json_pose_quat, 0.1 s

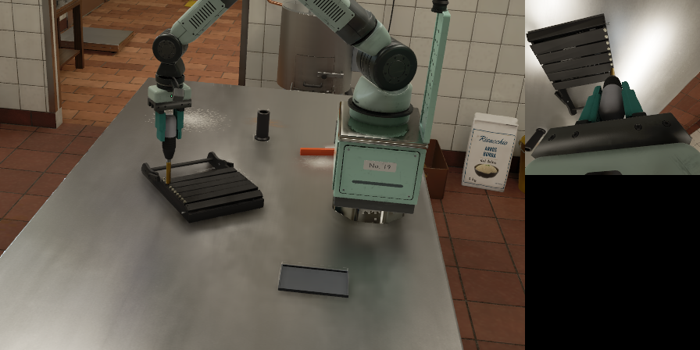R 513 75 180, 1 0 -100, 81 59 1, 34. Camera 143 1740 874, 7 -90 -42, -99 -11 6
{"arm": {"position": [0.513, 0.075, 0.180], "rotation": [0.003, 0.455, 0.891, 0.004], "gripper": 0.034}}

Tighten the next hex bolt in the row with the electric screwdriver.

{"arm": {"position": [0.512, 0.074, 0.178], "rotation": [0.000, 0.455, 0.891, 0.001], "gripper": 0.000}}
